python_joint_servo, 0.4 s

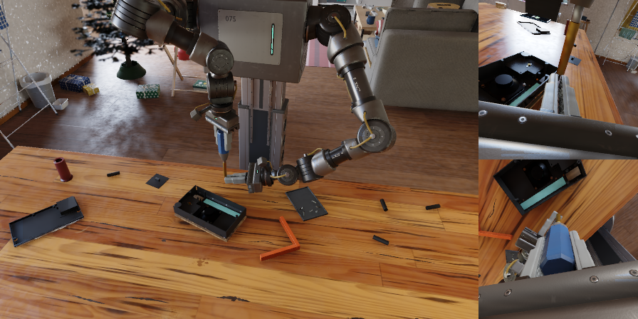R joints 108 -2 -115 118 -58 4 60, 382 -20 253, 0 0 -100, -53 -85 0, 34. L joints 45 33 -112 97 22 13 -137, 379 -9 100, 17 -97 -16, -98 -17 0, 4. Torso joints 826. Base. Camera 1221 291 892, -75 -23 -62, -28 96 -2
right.servo_j([1.889, -0.041, -2.015, 2.064, -1.021, 0.076, 1.041])
right.gripper.move(0.034)
left.servo_j([0.783, 0.575, -1.961, 1.693, 0.386, 0.225, -2.392])
left.gripper.move(0.004)
torso.move(0.826)
base.move(0.000, 0.000, 0.000)

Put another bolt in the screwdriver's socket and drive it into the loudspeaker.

right.servo_j([1.893, -0.043, -2.013, 2.066, -1.023, 0.078, 1.044])
right.gripper.move(0.000)
left.servo_j([0.784, 0.596, -1.964, 1.704, 0.386, 0.234, -2.397])
left.gripper.move(0.010)
